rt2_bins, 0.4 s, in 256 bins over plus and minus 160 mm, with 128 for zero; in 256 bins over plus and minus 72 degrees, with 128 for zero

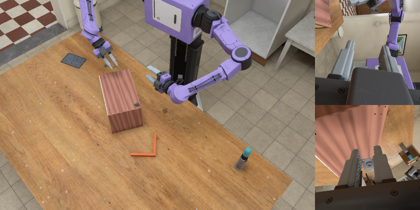R 503 -74 1024, 0 66 -75, -85 39 34, 23. L 468 153 1087, -14 -99 -5, -27 -1 96, 44. Base. Camera 1186 779 2122, -46 -37 -81, -62 78 0

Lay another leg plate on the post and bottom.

0 153 112 116 84 126 148 200 128 128 128 128 128 128 136 128 128 128
